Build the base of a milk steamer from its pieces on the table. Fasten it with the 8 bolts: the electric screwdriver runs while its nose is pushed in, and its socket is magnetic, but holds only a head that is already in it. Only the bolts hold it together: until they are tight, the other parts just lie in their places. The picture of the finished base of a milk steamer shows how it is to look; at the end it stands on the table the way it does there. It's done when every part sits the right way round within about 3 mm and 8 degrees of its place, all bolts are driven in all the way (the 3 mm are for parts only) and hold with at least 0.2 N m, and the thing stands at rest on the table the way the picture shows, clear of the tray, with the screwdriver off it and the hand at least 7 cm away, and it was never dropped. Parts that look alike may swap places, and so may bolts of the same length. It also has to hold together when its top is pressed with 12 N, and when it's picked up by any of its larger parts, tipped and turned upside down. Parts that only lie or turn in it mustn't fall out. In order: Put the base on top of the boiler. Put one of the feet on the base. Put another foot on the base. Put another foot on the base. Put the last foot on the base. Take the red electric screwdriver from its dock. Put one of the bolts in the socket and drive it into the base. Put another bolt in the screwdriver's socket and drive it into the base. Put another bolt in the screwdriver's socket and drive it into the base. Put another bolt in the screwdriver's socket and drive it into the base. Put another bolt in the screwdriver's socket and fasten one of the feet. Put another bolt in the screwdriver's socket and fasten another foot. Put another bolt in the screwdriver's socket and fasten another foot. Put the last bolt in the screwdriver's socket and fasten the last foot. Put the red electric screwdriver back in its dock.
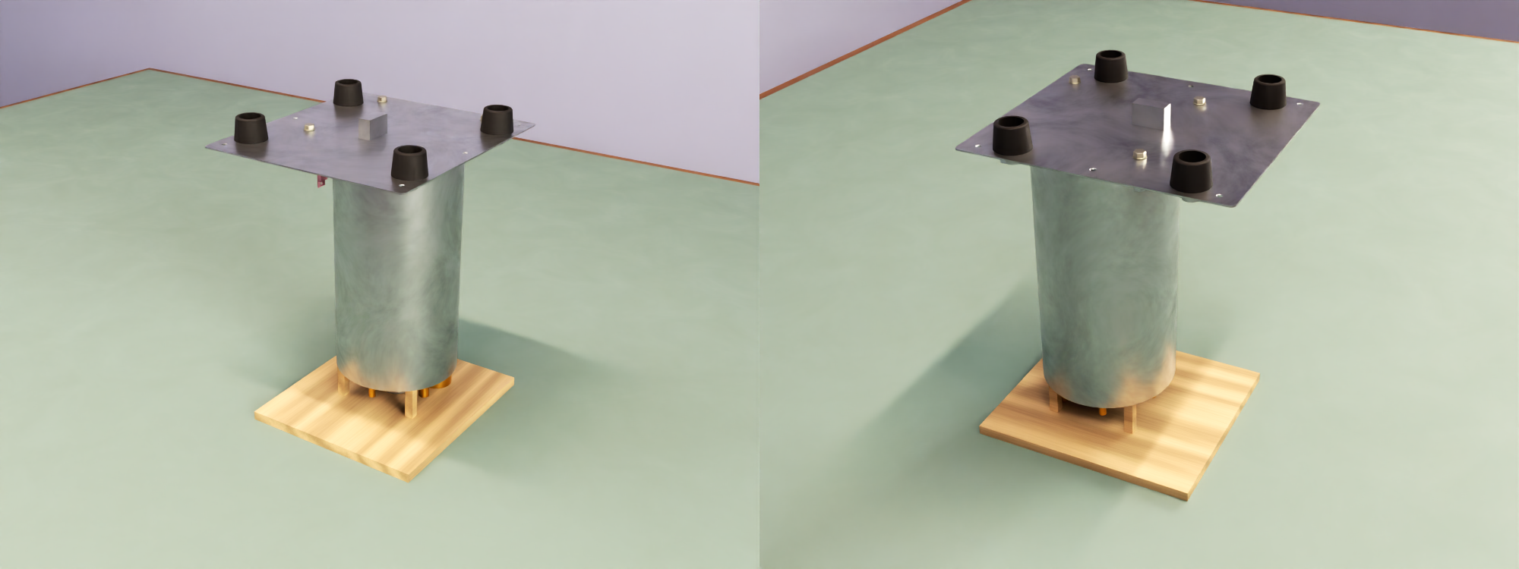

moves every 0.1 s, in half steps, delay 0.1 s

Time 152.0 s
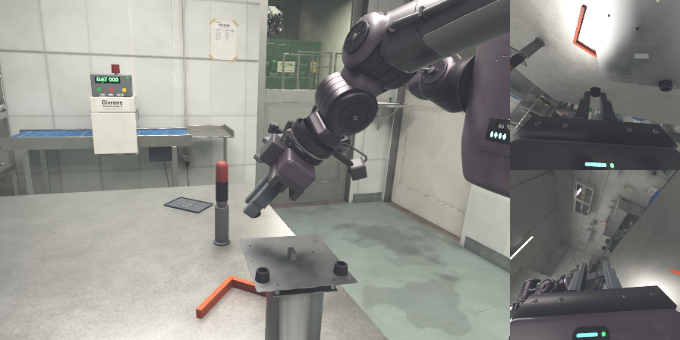C515 R508537421440493420460589523030e593491514 L502553380442578524489522403017e578472303

L496520476473520526500
L498526483481512518500
L502532492
L502528499497502503500
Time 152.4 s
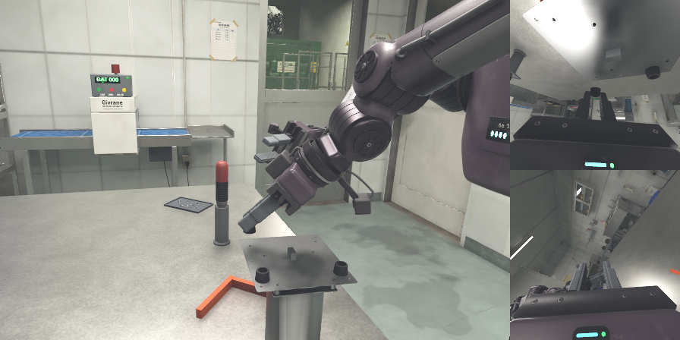C515 R508537421440494420460589523030e592491514 L501558376432571518475500403017e578470304

L500514498500500502500
L502506499
hold
hold
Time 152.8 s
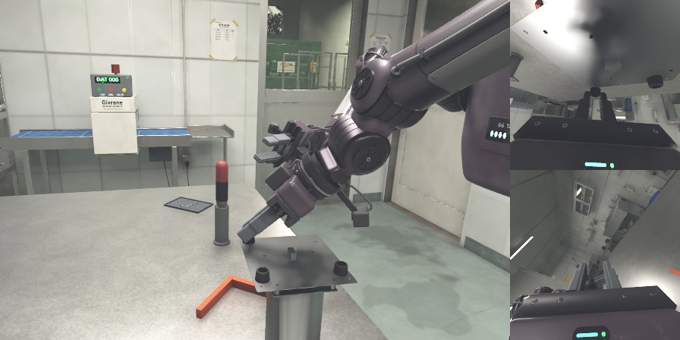C515 R508537421440493420460589523030e592491514 L501562376431570518475500403017e577473305

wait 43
L504500499
L504502499
L504504499501500502500
L504504499
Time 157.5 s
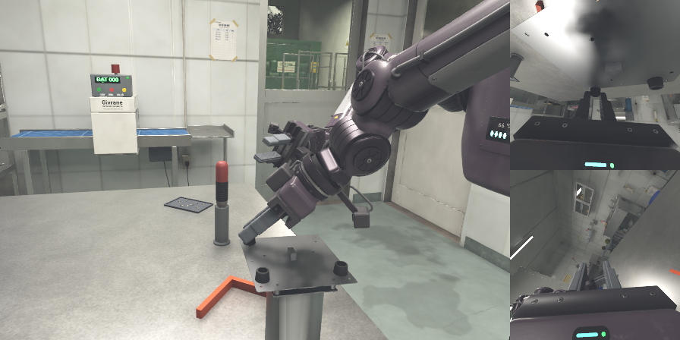C515 R508537421440493420460589523030e592491514 L501562376431570518475500403017e577473305

L504504499
hold
L502500499
L502500499
hold
